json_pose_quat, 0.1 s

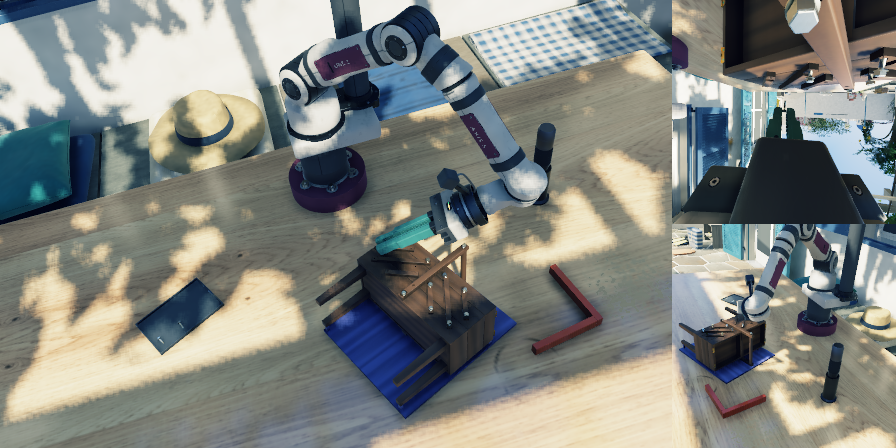R 337 40 162, -16 -90 -39, 98 -20 6, 6. Camera 971 -83 947, -67 5 -74, 24 96 -14
{"arm": {"position": [0.337, 0.040, 0.162], "rotation": [0.367, 0.657, 0.516, -0.410], "gripper": 0.006}}

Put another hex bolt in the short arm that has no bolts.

{"arm": {"position": [0.333, 0.082, 0.162], "rotation": [0.400, 0.595, 0.526, -0.458], "gripper": 0.000}}
